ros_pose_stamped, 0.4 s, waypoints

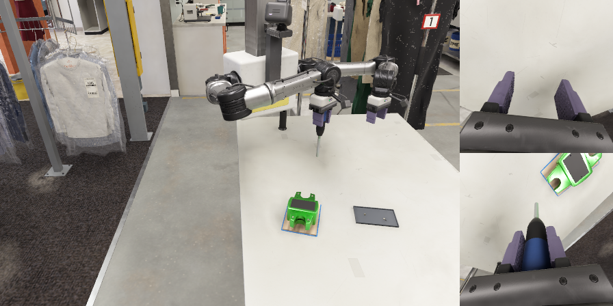R 473 -24 339, 1 0 -100, 27 -96 0, 31. L 402 342 239, 0 0 -100, 17 -99 0, 62. Base. Camera 1356 -814 878, -78 37 -50, 44 90 -3
right_pose: {position: {x: 0.4728, y: -0.0238, z: 0.3390}, orientation: {x: -0.991, y: -0.135, z: -0.003, w: 0.000}}
right_gripper: {position: 0.0311}
left_pose: {position: {x: 0.4025, y: 0.3416, z: 0.2392}, orientation: {x: 0.996, y: 0.086, z: 0.002, w: 0.001}}
left_gripper: {position: 0.0624}
base: {forward: 0.0000, left: 0.0000, turn_left: 0.000}

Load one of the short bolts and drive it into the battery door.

right_pose: {position: {x: 0.4723, y: -0.0242, z: 0.3396}, orientation: {x: -0.991, y: -0.135, z: -0.003, w: -0.001}}
right_gripper: {position: 0.0000}
left_pose: {position: {x: 0.4017, y: 0.3410, z: 0.2390}, orientation: {x: 0.996, y: 0.086, z: 0.003, w: 0.001}}
base: {forward: 0.0370, left: 0.0751, turn_left: -0.235}
